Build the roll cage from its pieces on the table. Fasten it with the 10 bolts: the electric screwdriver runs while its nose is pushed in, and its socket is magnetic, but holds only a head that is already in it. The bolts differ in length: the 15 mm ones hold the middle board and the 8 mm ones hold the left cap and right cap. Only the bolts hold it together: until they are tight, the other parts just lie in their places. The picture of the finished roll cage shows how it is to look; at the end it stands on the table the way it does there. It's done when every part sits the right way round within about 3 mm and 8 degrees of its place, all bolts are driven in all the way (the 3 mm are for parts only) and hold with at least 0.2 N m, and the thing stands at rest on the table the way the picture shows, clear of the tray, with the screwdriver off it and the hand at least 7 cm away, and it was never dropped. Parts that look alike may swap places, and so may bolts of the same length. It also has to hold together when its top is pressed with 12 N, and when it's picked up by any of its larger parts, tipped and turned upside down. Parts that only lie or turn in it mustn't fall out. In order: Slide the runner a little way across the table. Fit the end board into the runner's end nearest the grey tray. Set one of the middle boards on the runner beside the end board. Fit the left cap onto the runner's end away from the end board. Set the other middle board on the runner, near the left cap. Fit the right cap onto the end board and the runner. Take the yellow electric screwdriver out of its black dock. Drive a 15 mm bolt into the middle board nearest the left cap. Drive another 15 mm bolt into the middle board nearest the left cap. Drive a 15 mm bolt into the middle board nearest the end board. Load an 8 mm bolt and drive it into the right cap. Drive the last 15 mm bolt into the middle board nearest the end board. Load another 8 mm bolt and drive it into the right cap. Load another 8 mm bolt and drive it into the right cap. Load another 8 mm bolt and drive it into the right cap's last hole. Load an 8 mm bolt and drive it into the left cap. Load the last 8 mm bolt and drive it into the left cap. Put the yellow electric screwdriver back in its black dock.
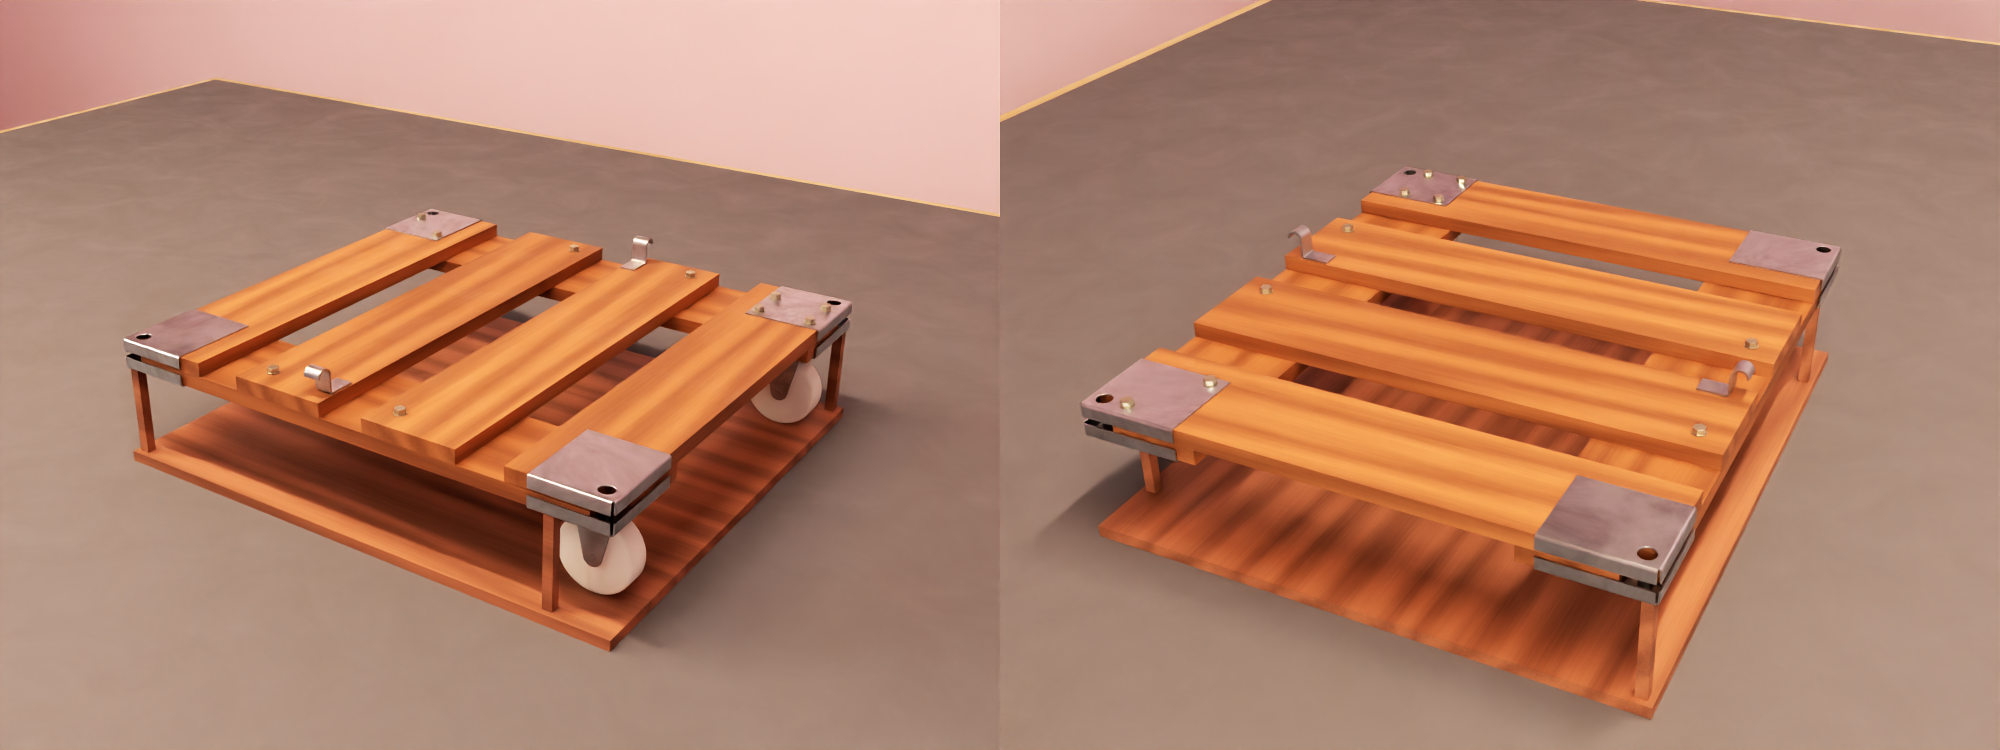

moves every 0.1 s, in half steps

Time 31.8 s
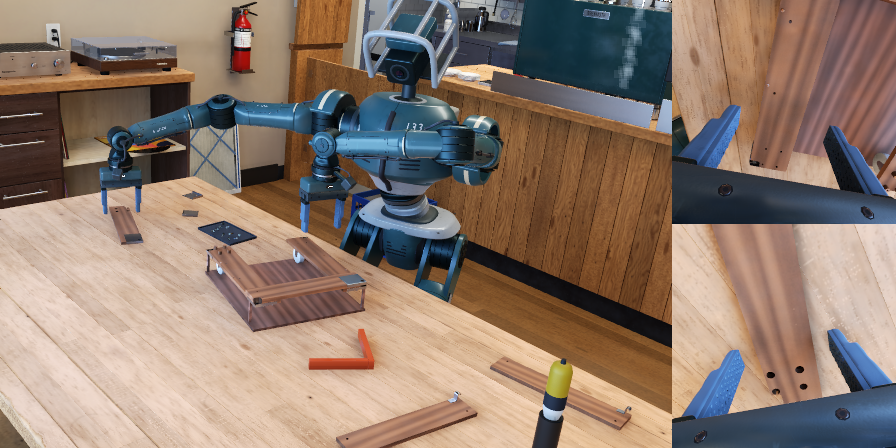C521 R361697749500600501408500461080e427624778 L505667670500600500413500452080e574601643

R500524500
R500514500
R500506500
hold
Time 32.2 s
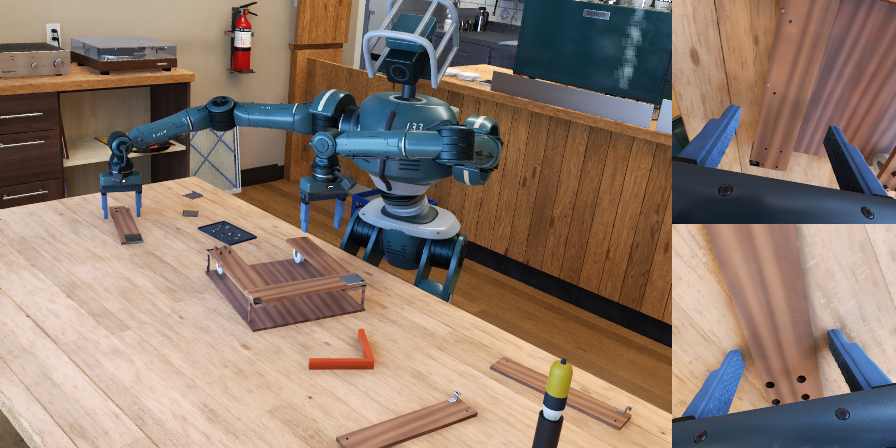C521 R361701749500600501408500461080e427625777 L505667670500600500413500452080e574601642

hold
R500500500
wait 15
R500500500500500500460
R500500500500500500460
R500500500500500500460
R500500500500500500460
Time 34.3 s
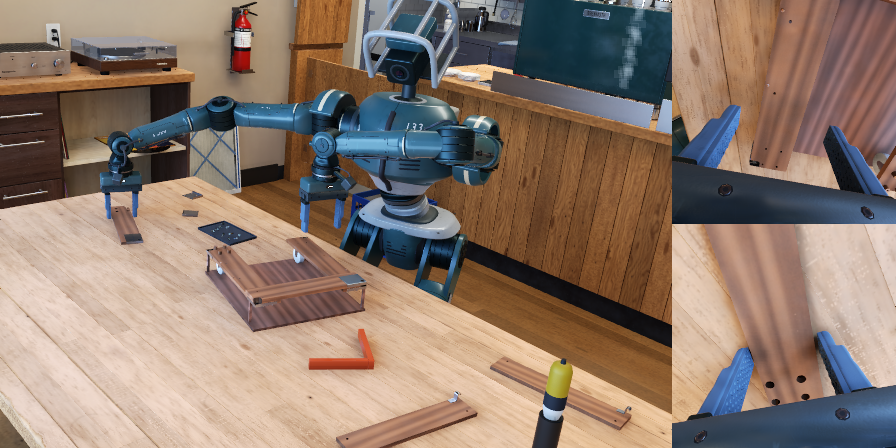C521 R361701749500600501408500461062e427625777 L505667670500600500413500452080e574601643

R500500500500500500460
R500500500500500500490
R500500500500500500490
R500494500500500500490 L500490500
R500486500 L501478502
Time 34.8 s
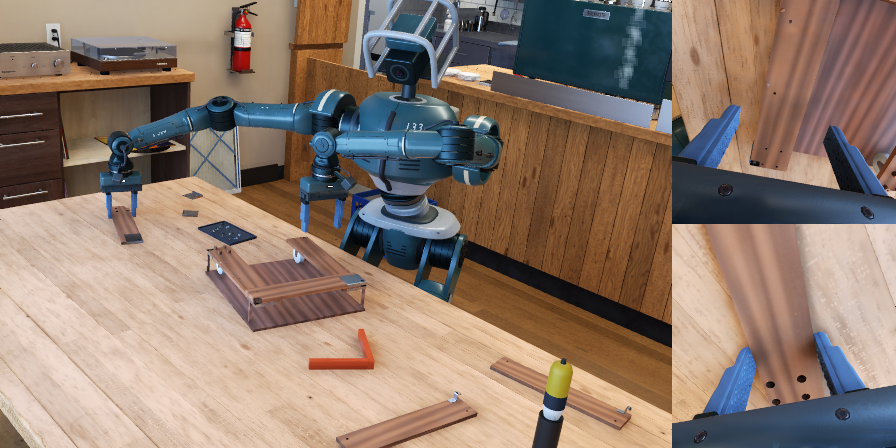C521 R361701749500600501408500461056e427625777 L505666670500600500413500452080e575600643

R502472499 L501454502
R505458496 L502432501
R511444488 L502416499
R521434477 L499412498
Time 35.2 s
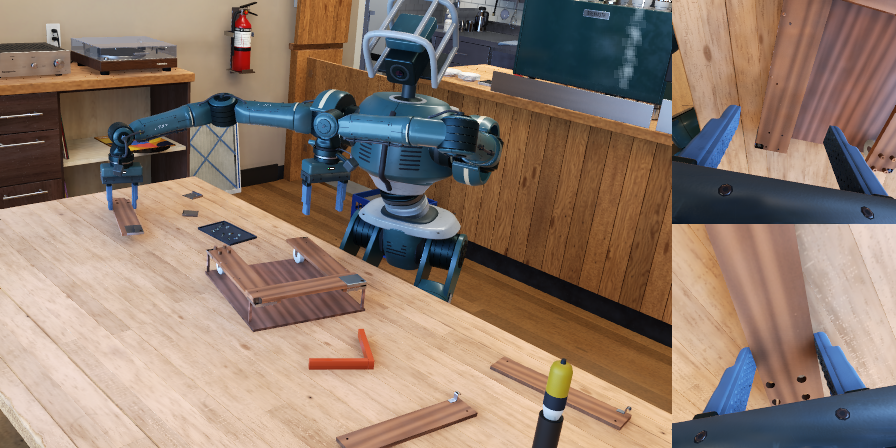C521 R362693748499600501408500461055e428623780 L505653670500600500413500451080e576595644

R531428464 L498426499
R542430457 L498452501
R548440449499494498500 L500478500
R550452444499488498500 L500492500
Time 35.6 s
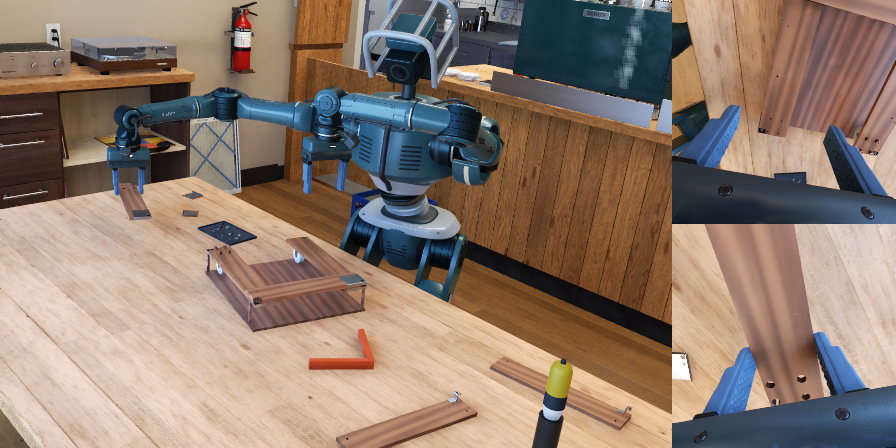C521 R369680741499600501408499461055e429620785 L505642670500600500413500451080e576590646

R552468441500480500500
R552484443500476500500
R554496443499470498500
R557500438498466499500
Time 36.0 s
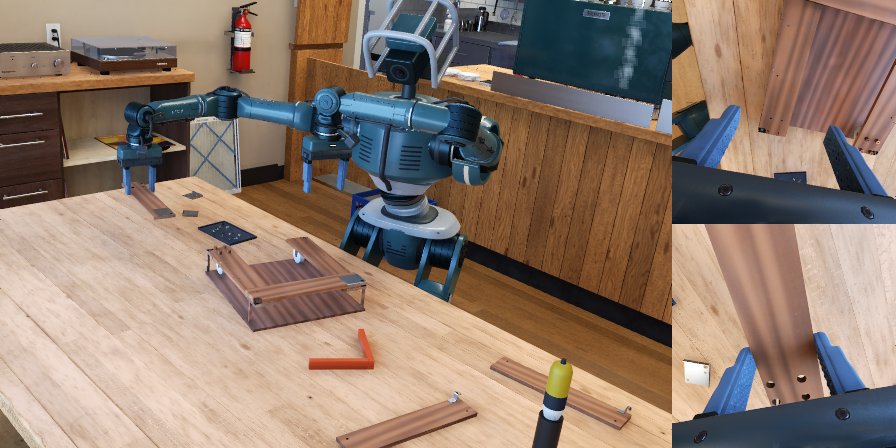C521 R381674727499600501416500445055e429620785 L505642670500600500413500451080e576590646

R556500436498466499500
R555500438500466500500e493490477
R557500438500464500500
R557500438499464498500
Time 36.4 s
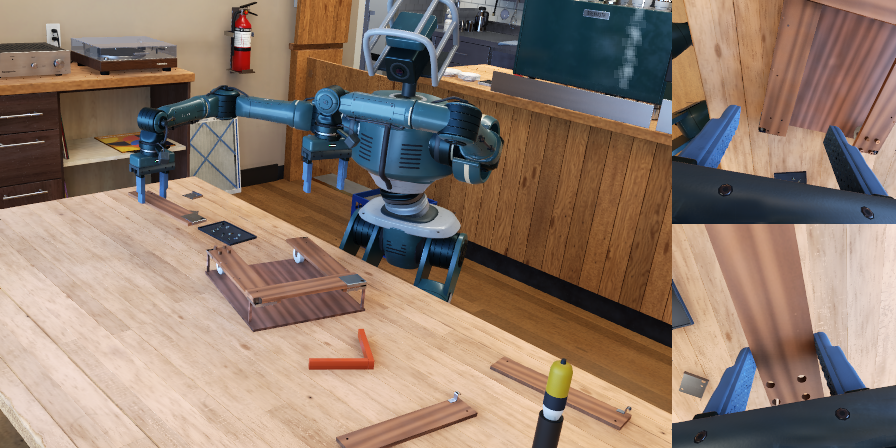C521 R393674714499600500433499425055e428618780 L505642670500600500413500452080e576589646

R555500438499466498500
R553498439500468500500
R554498441500468500500e495490462
R557500438499466498500
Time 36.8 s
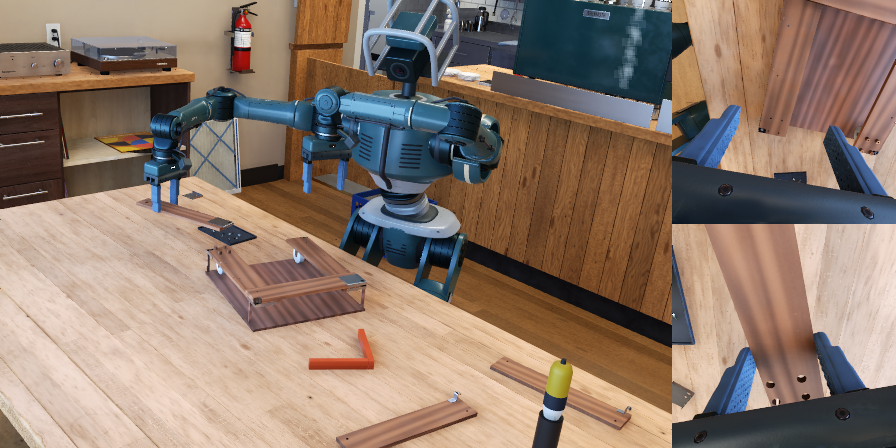C521 R404674701499600500453500411055e427617773 L505642670500600500413500452080e576589646

R558500435499466498500
R558502435500466500500
R559500437498466501500e500490448
R559498437498466501500
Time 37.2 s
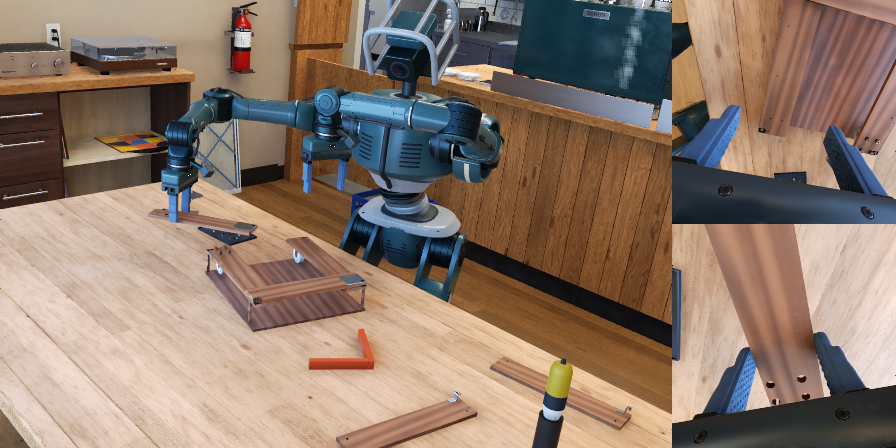C521 R416674687499600500477500403055e426616762 L505642670500600500413500451080e576589646

R555496438500466500500
R553498439499468498500
R553500439499468498500
R554498441500466500500
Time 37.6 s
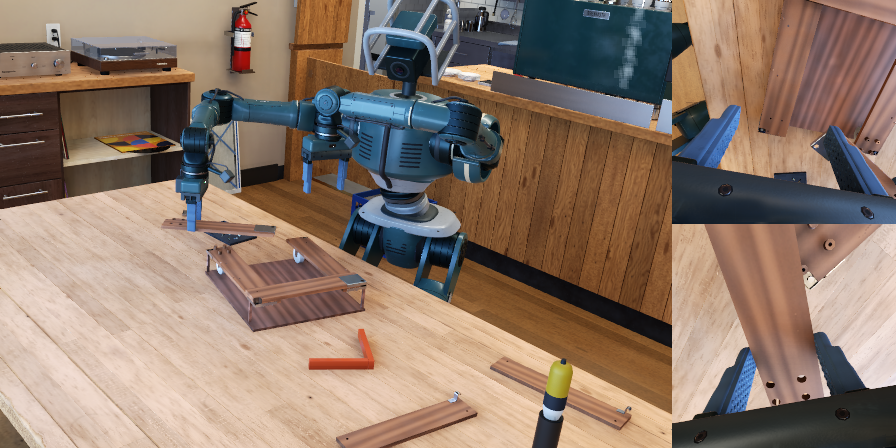C521 R428674674499600500501500400055e427615749 L505642670500600500413500451080e576589646

R556498440500466500500
R557498438500466500500e519492436
R559500437500464500500
R557500438500466500500
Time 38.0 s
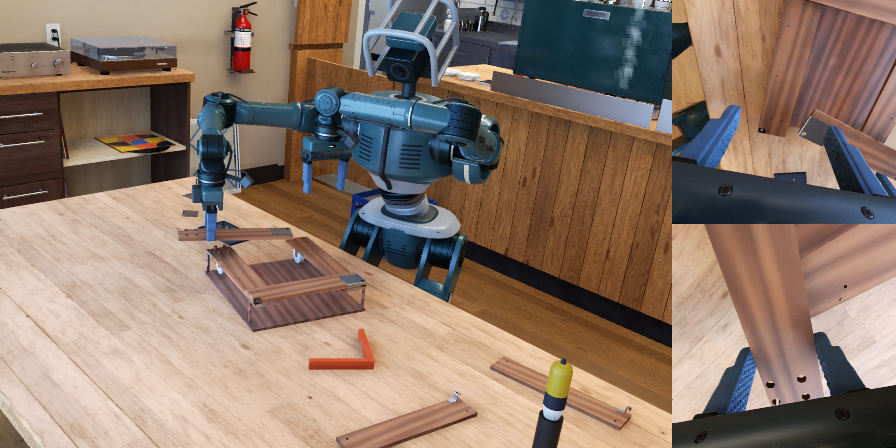C521 R440674661499600500527500404055e431614736 L505642670500600500413500451080e576589646

R552500443499470498500
R546500451498474499500
R535498463498480501500
R524498476500486500500
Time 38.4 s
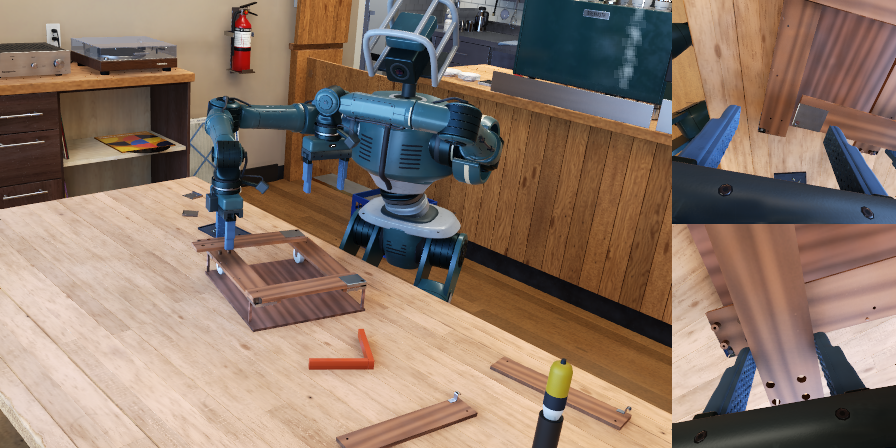C521 R450674651499600499545500411055e436614725 L505642670500600500413500451080e576589646

R513500488500492500500
hold
hold
hold
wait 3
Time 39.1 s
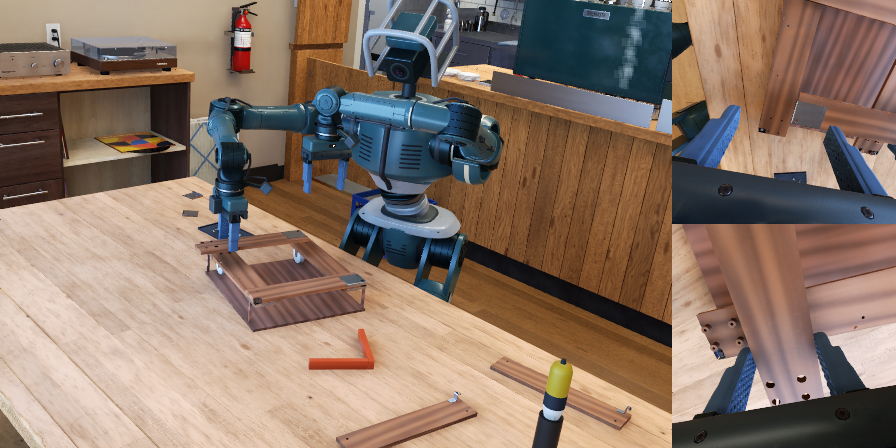C521 R451674649499600499548500412055e437615723 L505642670500600500413500451080e576589646

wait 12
R502500506
R504500513
R506504527
R508508543502500499500
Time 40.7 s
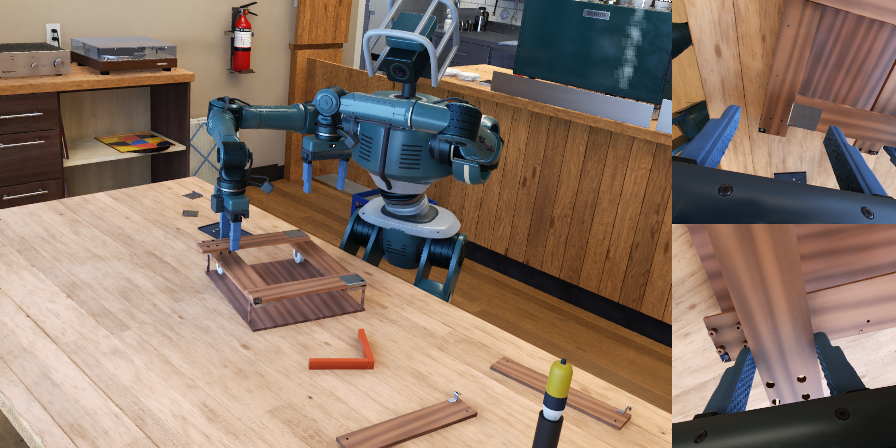C521 R452674652499600499548500412055e436615726 L505642670500600500413500451080e576589646

R512510557
R514510563
R515512558e480498547
R514514548501500498500
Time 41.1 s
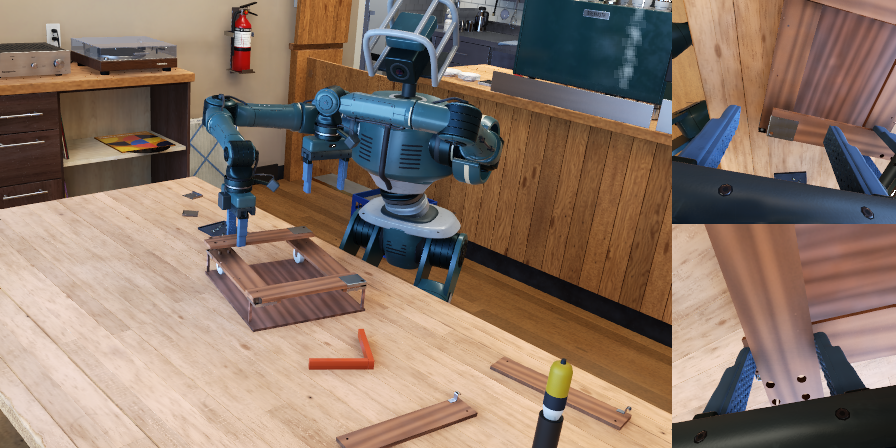C521 R455677664499600499548500412055e431615735 L505642670500600500413500451080e576589646

R510516535
R504518522
R501518510
R501516502
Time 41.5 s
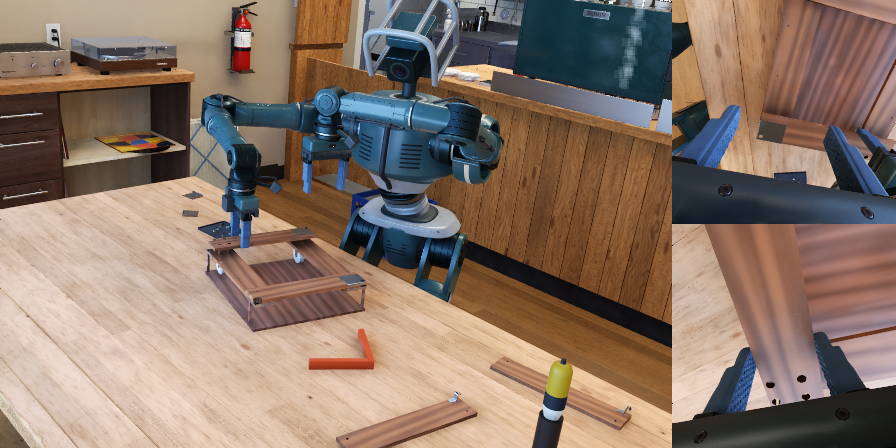C521 R456680669500600500548500412055e430616739 L505642670500600500413500451080e576589646

R500512500
R500508500
hold
hold
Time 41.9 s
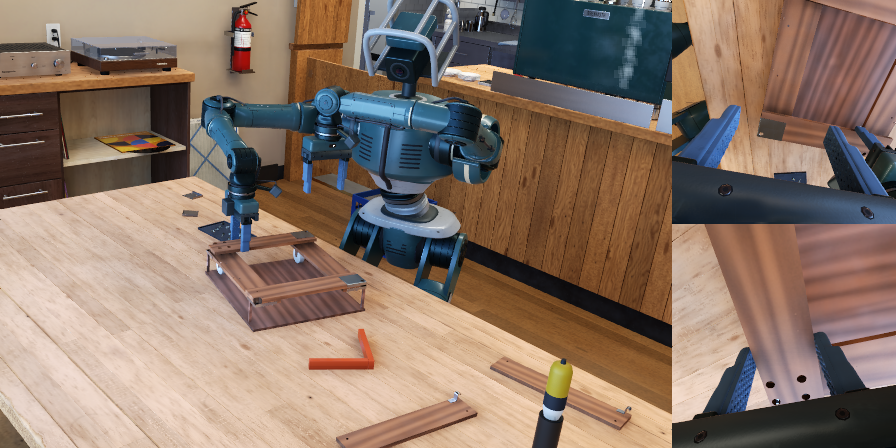C521 R456682669500600500548500412056e430617739 L505642670500600500413500451080e576589646

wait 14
R500502500
hold
R499504498
R500504500
R502502501
R501502502
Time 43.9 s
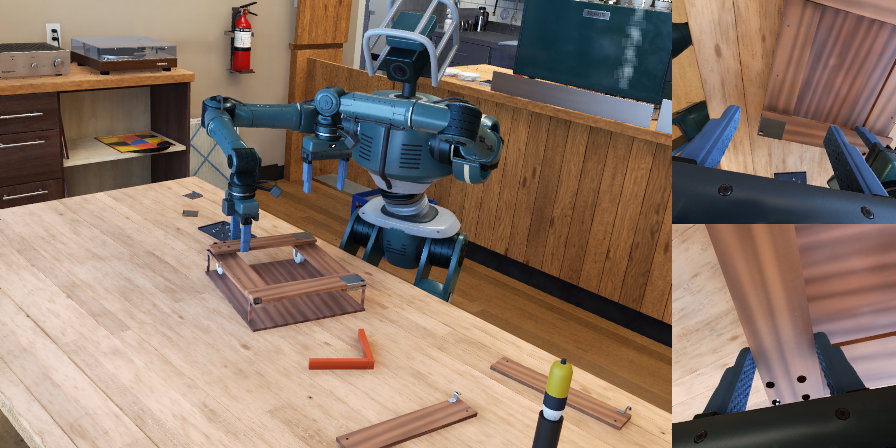C521 R456682669499600500548500412056e430617739 L505642670500600500413500451080e576589646

R499502502
R498502501
R500502500
hold
R501502502
R500502500
R499502498
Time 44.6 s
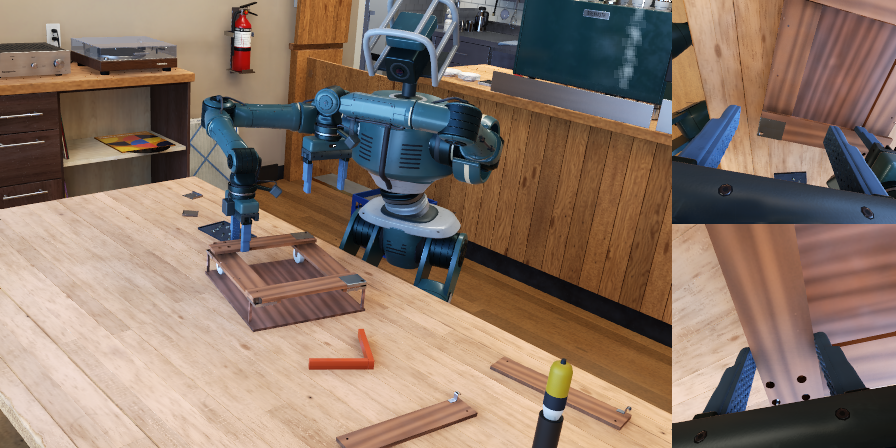C521 R456682670499600500548500412055e430617739 L505642670500600500413500451080e576589646

hold
R501502502
R501502502
R498502501
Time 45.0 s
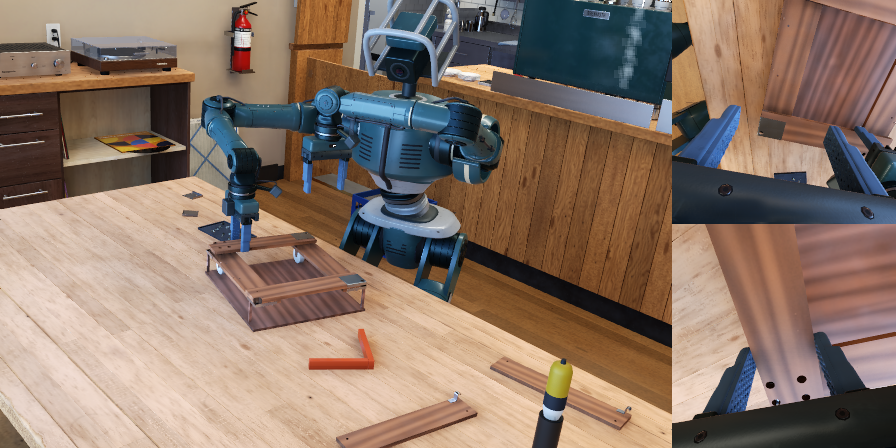C521 R456682670499600500548500412055e430617739 L505642670500600500413500451080e576589646

R499502498
R502502499
R502502499
hold
R500500500
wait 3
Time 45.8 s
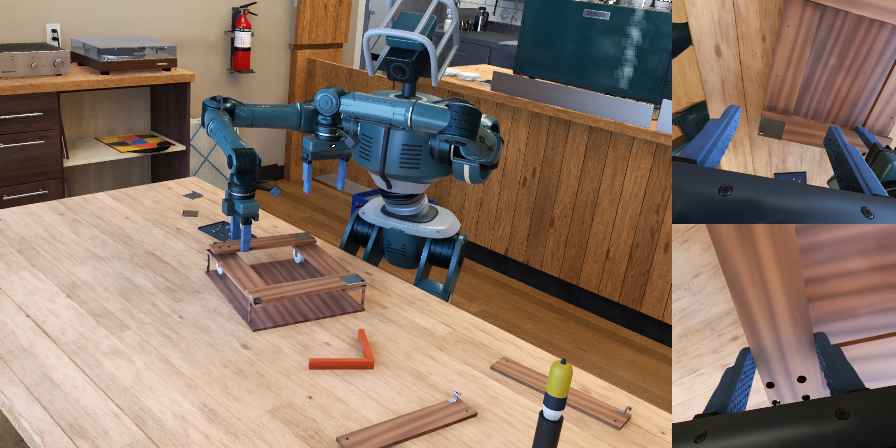C521 R456682670499600500548500412055e430617739 L505642670500600500413500451080e576589646

Re500570506
Le498500501
Re501532504
R498500499
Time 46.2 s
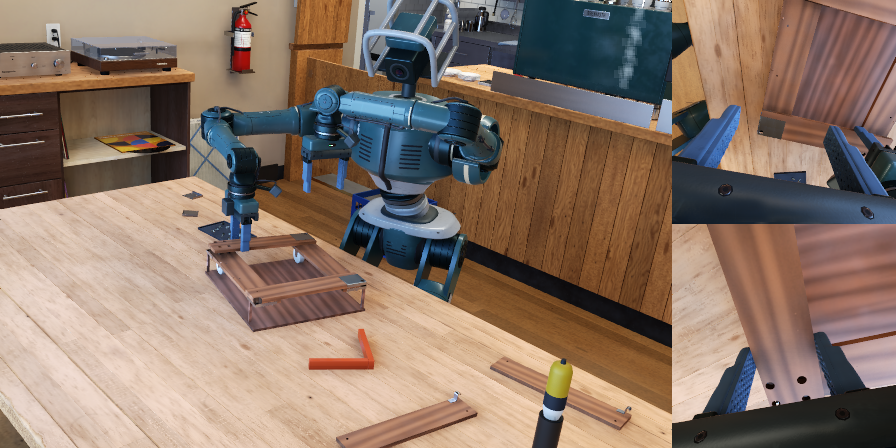C521 R456682669500600500548500412056e430625740 L505641670500600500413500451080e576589646

hold
hold
hold
L500500500
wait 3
R499500498
R499502498
R500504500
R501504502
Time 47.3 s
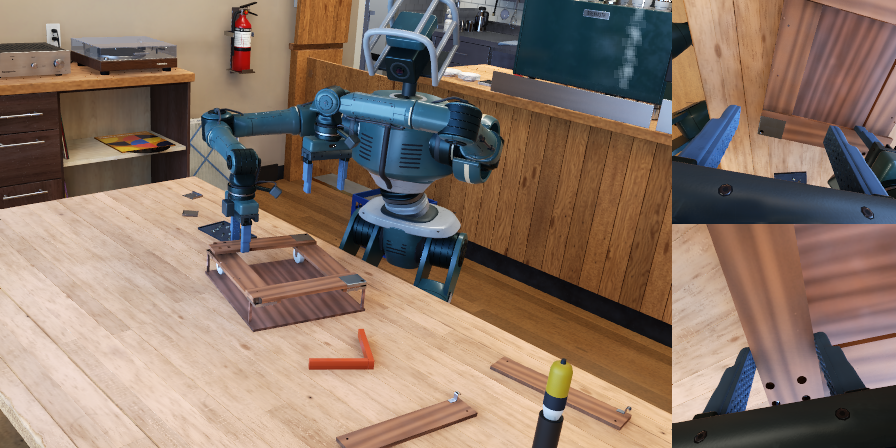C521 R456683670500600500548500412055e430626740 L505642670500600500413500451080e576589646

R499504502
R496504501
hold
R498504499
R499504498
R500502500
hold
R497502503
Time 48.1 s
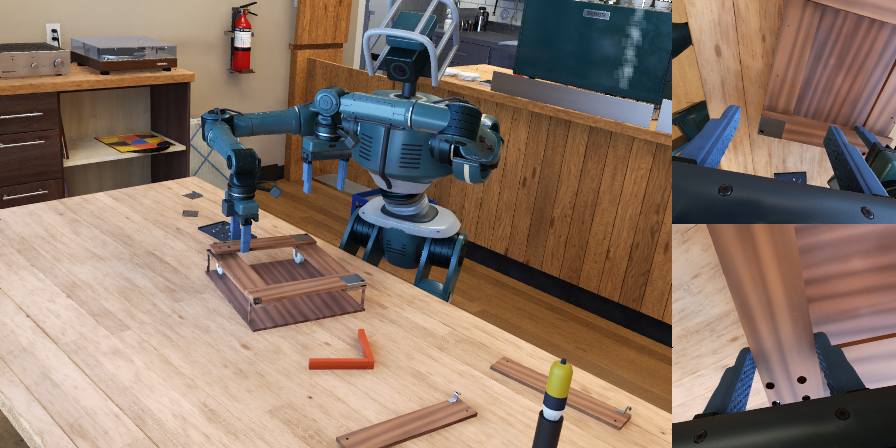C521 R456683670500600500548500412055e430626740 L505642670500600500413500451080e576589646

R496502501
R498502499
hold
R499504498
R500502500
R499502502
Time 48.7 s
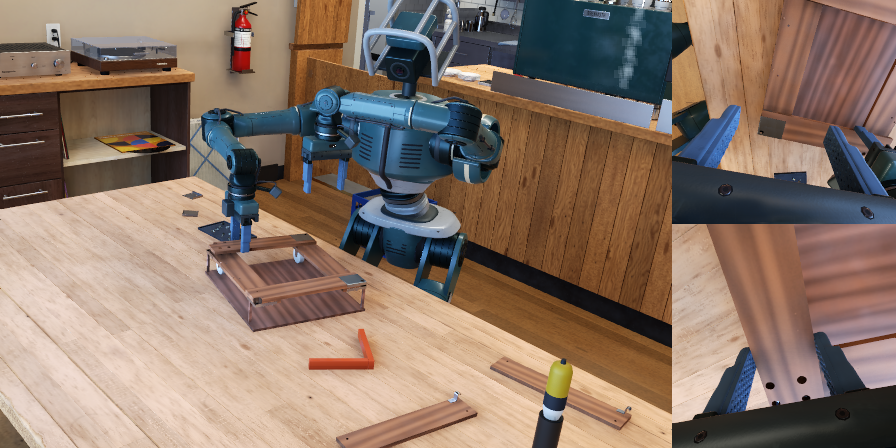C521 R456683670500600500548500412055e430626740 L505642670500600500413500451080e576589646

hold
R498502501
hold
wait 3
Re504540501
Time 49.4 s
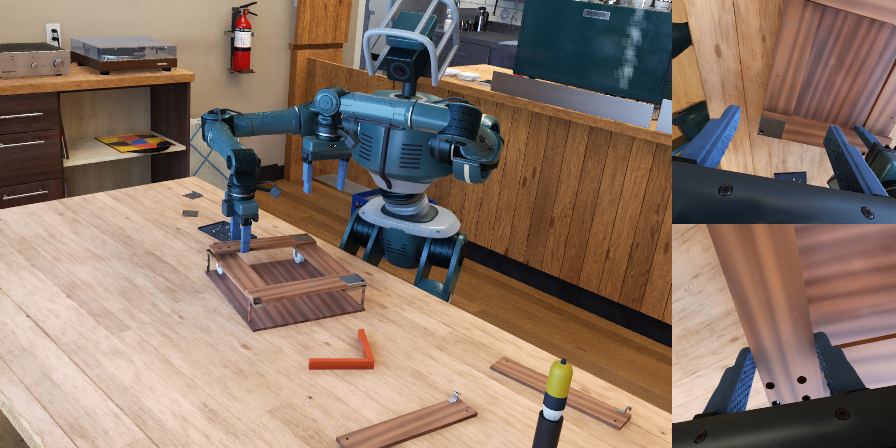C521 R456683670500600500548500412055e430626740 L505642670500600500413500451080e576589646

hold
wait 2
R500500500
R500502500
R500504500
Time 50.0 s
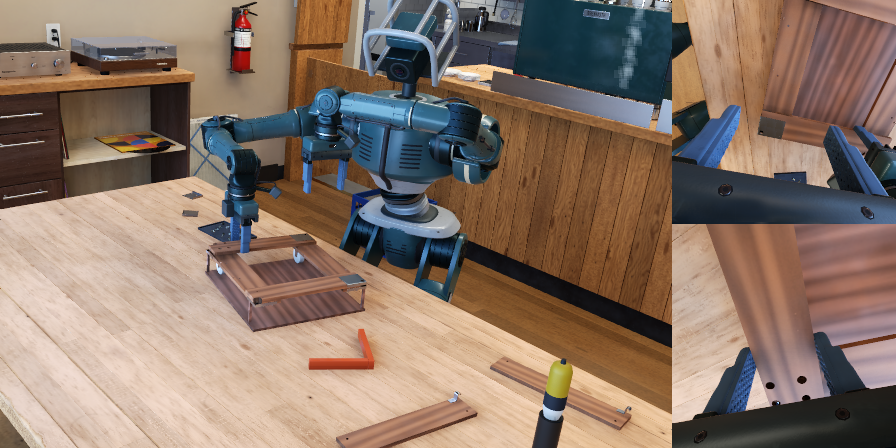C521 R456683670500600500548500412056e430631740 L505642670500600500413500451080e576589646

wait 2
R500502500
hold
R500502500
R500502500
R500502500500500500500
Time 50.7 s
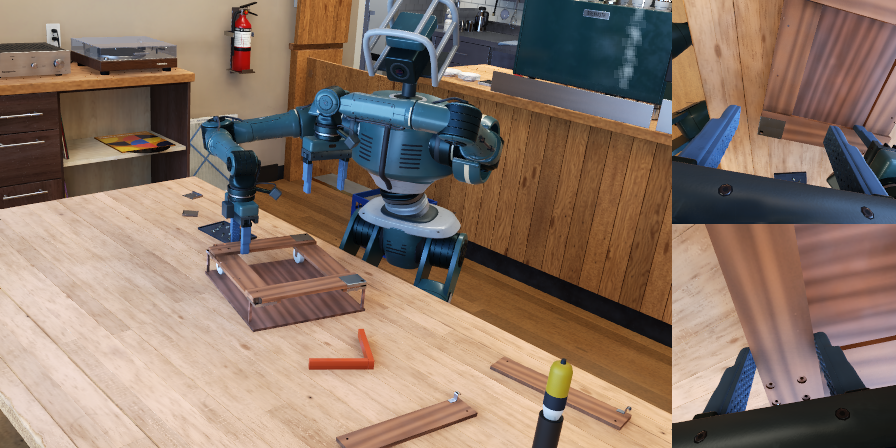C521 R456684670500600500548500412056e430632740 L505642670500600500413500451080e576589646

R500502500
hold
hold
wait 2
Re502514501
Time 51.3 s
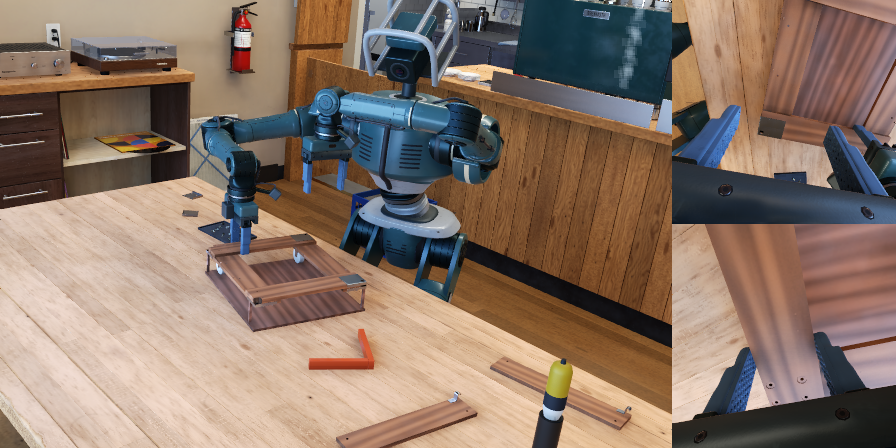C521 R456684670500600501548500412055e430632740 L505642670500600500413500451080e576589646

hold
hold
hold
hold
R500500500498500501514
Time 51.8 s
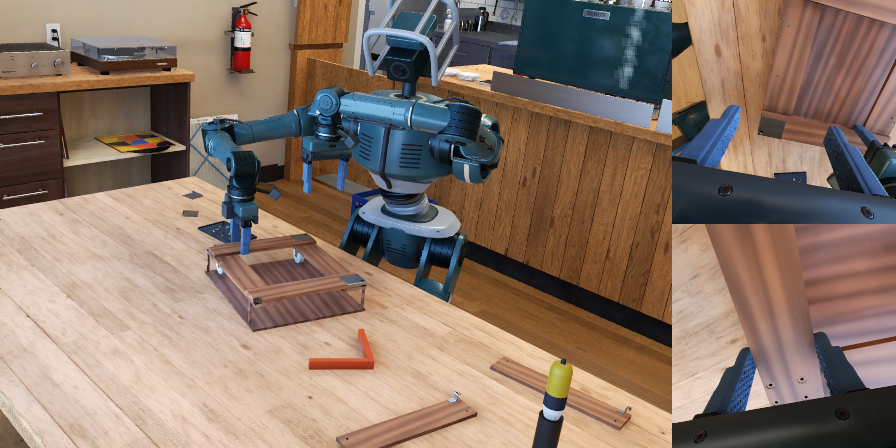C521 R456684670500600501548500412055e431634740 L505642670500600500413500451080e576589646

hold
hold
hold
hold
R500494500
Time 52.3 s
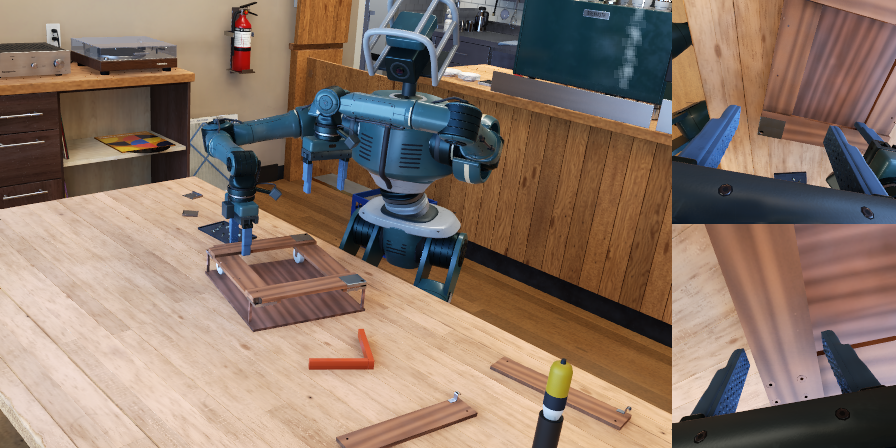C521 R456684670500600500548500412069e431634740 L505642670500600500413500451080e576589646

R499486498
R499468498
R500452500
R501440502
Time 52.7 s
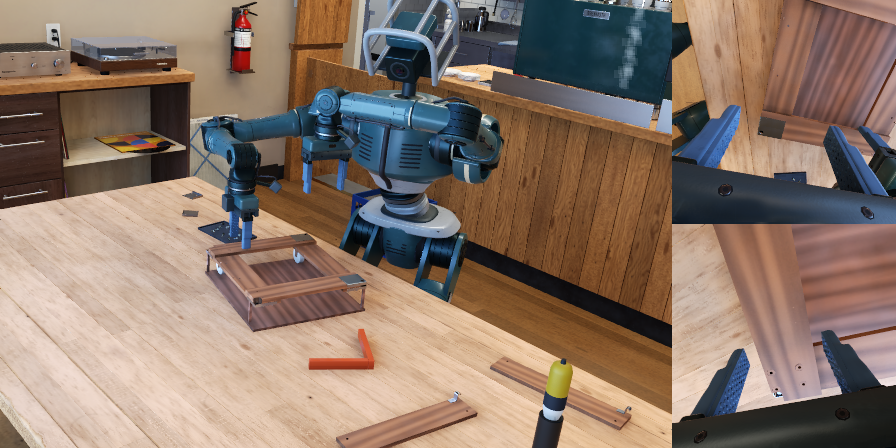C521 R456678670500600500548500412069e430631740 L505642670500600500413500451080e576589646

R501436502
R500448500
R499464498
R500484500
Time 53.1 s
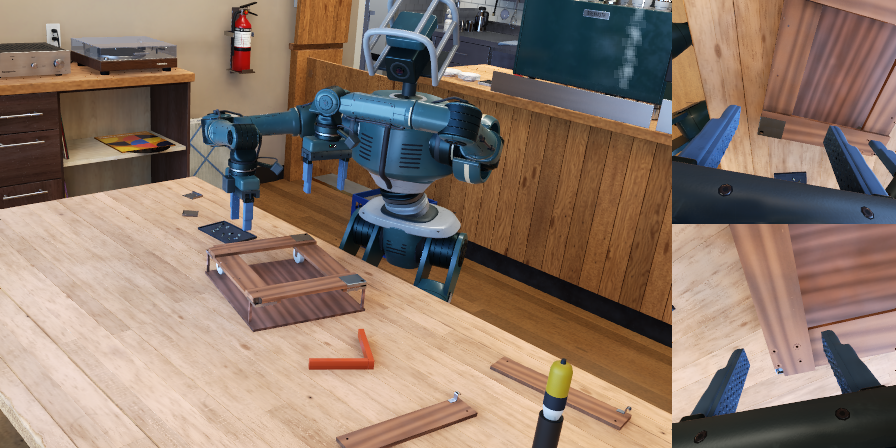C521 R456667670500600500548500412069e430627739 L505642670500600500413500451080e576589646

hold
hold
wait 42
L502500499
L508502493500492500500
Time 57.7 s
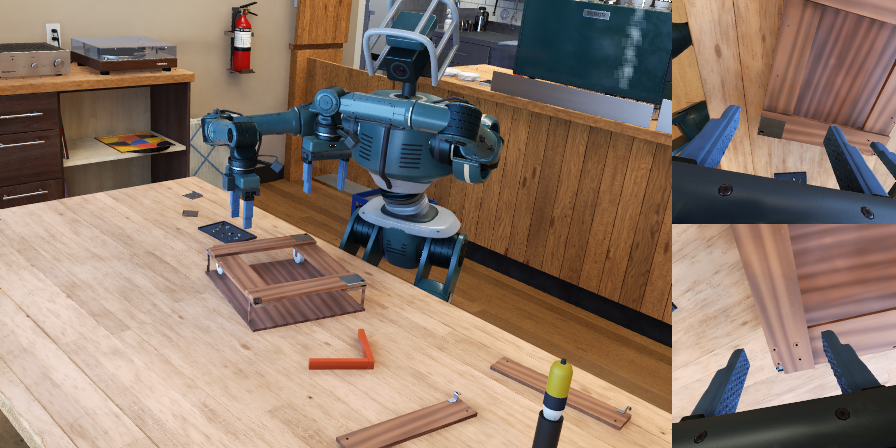C521 R456667670500600500548500412069e430627739 L505642670500600500413500452080e576589646

L518506484500484500500
L535514469499470498500
L548520457499456498500
L560524447500442500500
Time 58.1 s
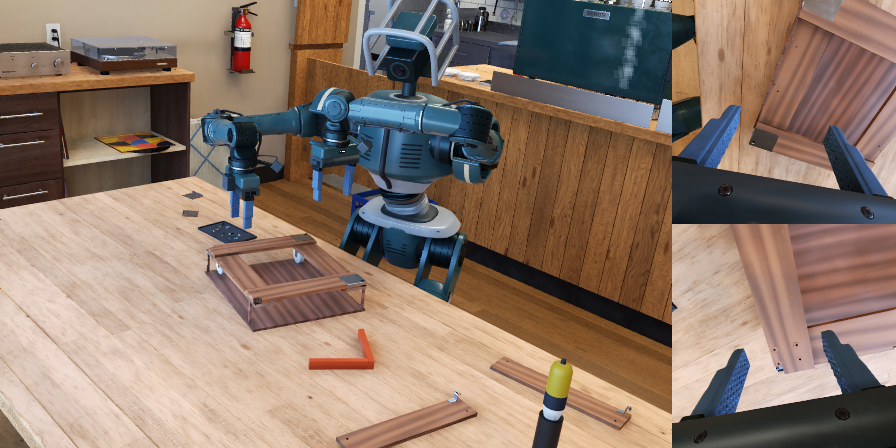C521 R456667670500600500548500412069e430627739 L510644665501600500421501438080e583590643

L568526439500434500500
L574530433500432500500
L572530433500434500500
L573530435500434500500e579506494
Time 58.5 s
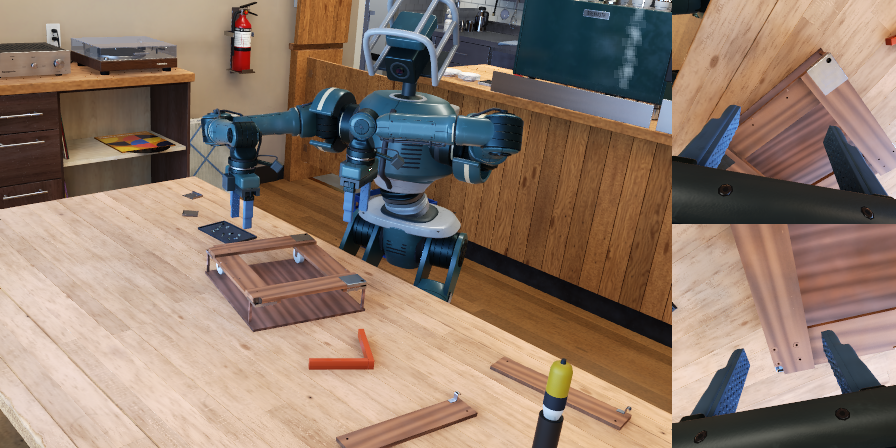C521 R456667670500600500548500412069e430627739 L526651650500600500464500407080e601592638

L570526440499438498500
L572524438499436498500
L575526435500434500500
L578530432500432500500
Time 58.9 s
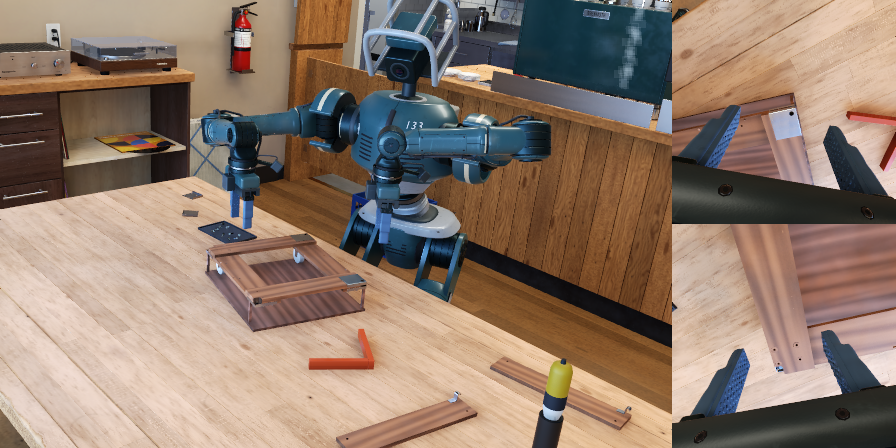C521 R456667670500600500548500412069e430627739 L542656637500600500511500401080e616594638

L579530434500432500500
L575528435499432498500
L575528435499432498500e556514513
L574528433499434498500
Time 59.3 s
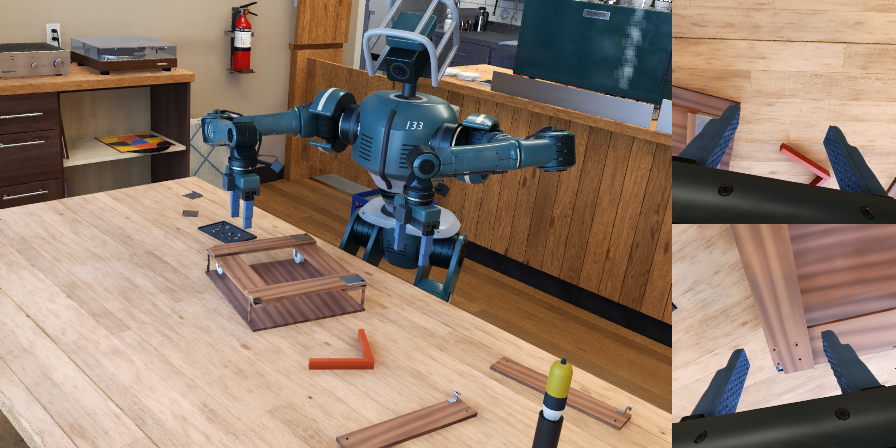C521 R456667670500600500548500412069e430627739 L558662623500600501557501418080e630599640

L576526430498434501500
L576528430500434500500
L577528428500432500500
L576528430499432498500
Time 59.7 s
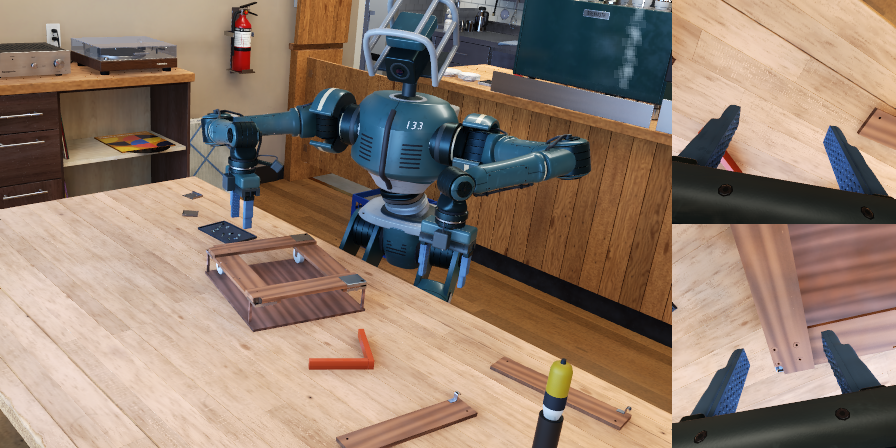C521 R456666670500600500548500412069e430627739 L572667610500600501586501450080e640603643

L574528433499434498500e521510508
L571528436499436498500
L572528438498436501500
L570528438498436501500
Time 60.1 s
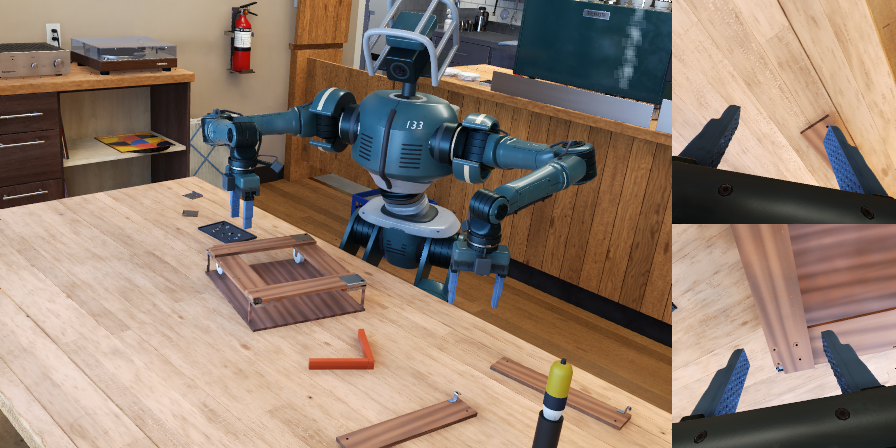C521 R456667670500600500548500412069e430627739 L589674594500600501600500502080e644606644

L569526436499436498500
L570528434499434498500
L572528433500434500500
L570526438498438501500
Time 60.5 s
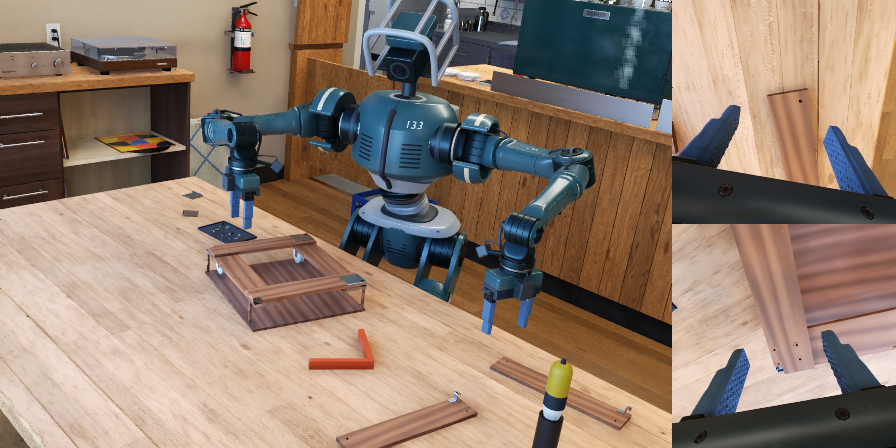C521 R456667670500600500548500412069e430627739 L604680580500600501587500549080e642610643

L559522445498446499500
L541516461499460498500
L526510476500474500500
L513504488498488501500
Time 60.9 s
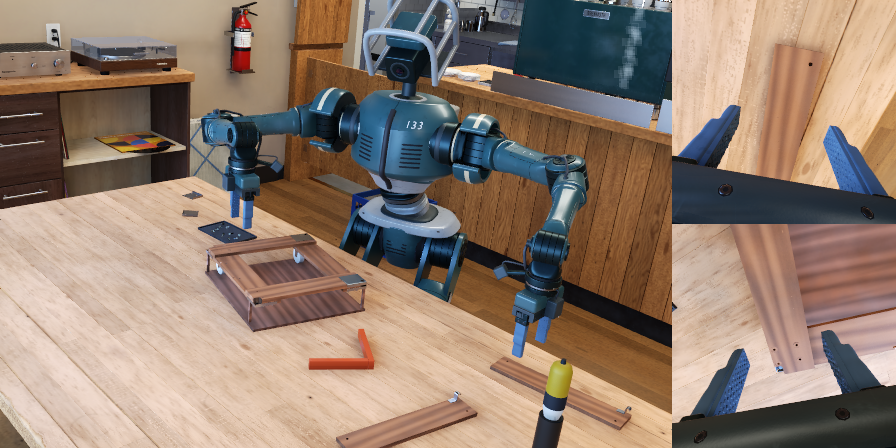C521 R456667670500600500548500412069e430627739 L614684571500600501568500573080e639613641

hold
hold
hold
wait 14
L500502500
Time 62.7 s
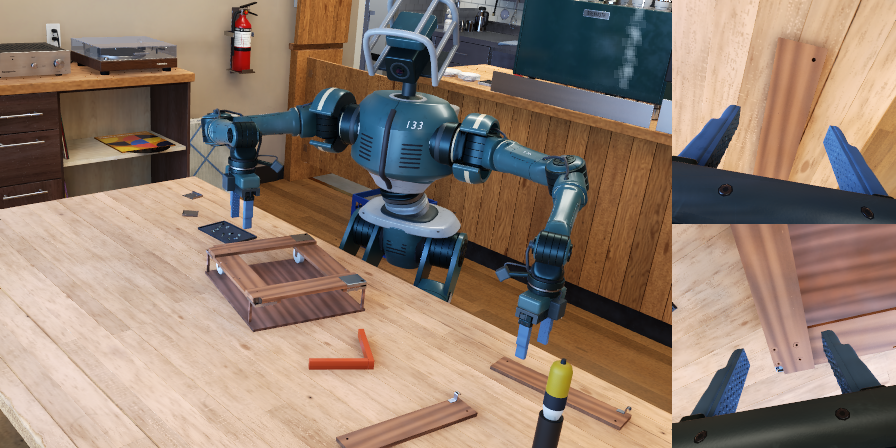C521 R456667670500600500548500412069e430627739 L615684571500600500567500574080e639613641

L501508502
L499518504
L500534506500498500500
L500546506
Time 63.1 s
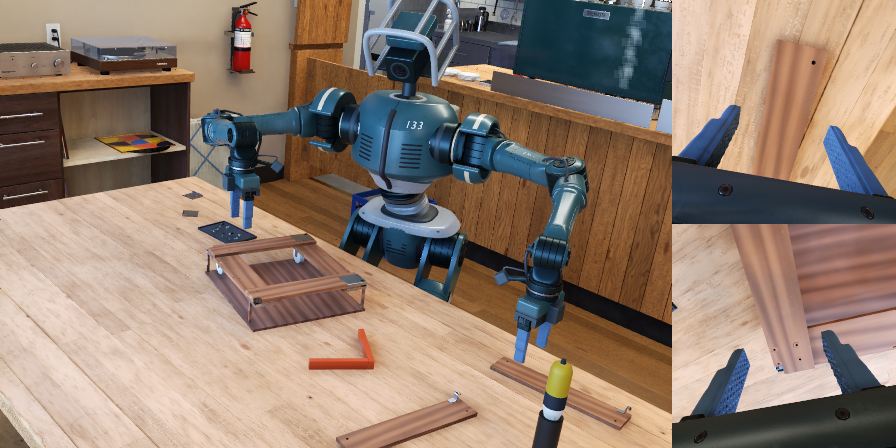C521 R456667670500600500548500412069e430627739 L614688572500600500567501574080e639615641

L500554506e493514496
Re499496498 L500554506
L501542504500498500500
L501530502
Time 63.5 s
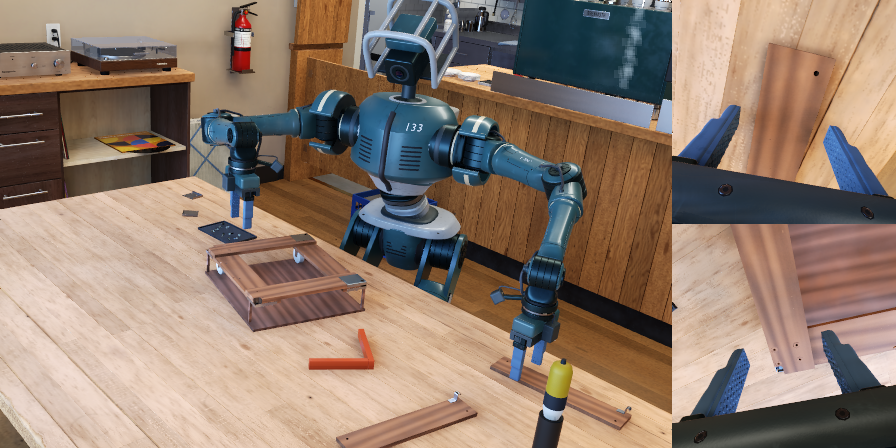C521 R456666670500600500548500412069e430627739 L615698573500600500566500575080e638618640

L500518500
L500510500
hold
hold
